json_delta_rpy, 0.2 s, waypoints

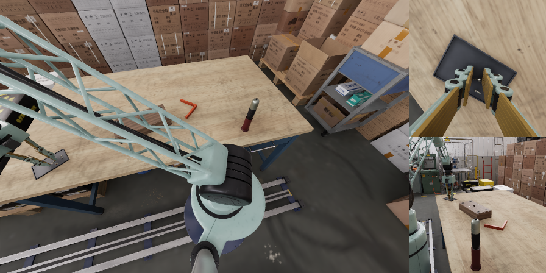R 857 300 28, 1 0 -100, 18 -98 0, 21. Base. Camera 17 148 668, 29 -49 -82, -86 -51 0

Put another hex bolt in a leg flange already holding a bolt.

{"arm": {"position": {"x": -1.4, "y": -1.1, "z": 22.0}, "rotation": {"roll": 0.0, "pitch": 1.1, "yaw": 9.4}, "grip": 0.14}, "base": {"forward": 0.1, "left": 0.0, "turn_left": 0.0}}
